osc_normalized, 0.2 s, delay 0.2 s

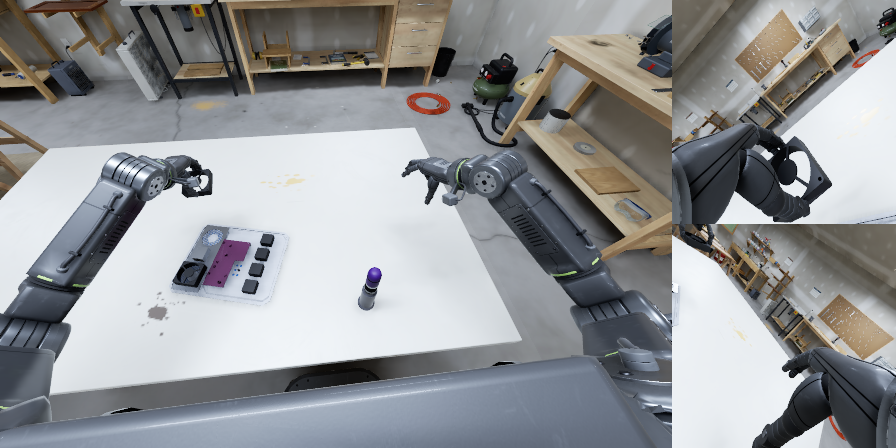R 542 -260 1007, 23 11 -97, 88 41 26, 80, tips 12 -7 104, 20 85 105, 5 85 105, -8 33 56, -18 33 50. L 622 311 1004, 25 1 -97, -97 -5 -25, 61, tips 12 -4 105, 20 -78 105, 6 -78 106, -8 -36 47, -18 -36 43. Base. Head -6 54. Camera 126 -8 1450, 58 -6 -81, -10 -99 0

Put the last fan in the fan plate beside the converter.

[0.000, 0.000, 0.000, 0.000, 0.000, 0.000, -0.98, 0.000, 0.000, 0.000, 0.000, 0.000, 0.000, 0.000, 0.000, 0.000, 0.000, 0.000, 0.000, 0.000, 0.000, 0.000, -0.020, 0.029, -0.098, -0.031, 0.044, 0.214, -0.15, 0.000, 0.000, 0.000, 0.000, 0.000, 0.000, 0.000, 0.000, 0.000, 0.000, 0.000, 0.000, 0.000, 0.000, 0.000, 0.000, 0.000, 0.000, 0.000, 0.000]
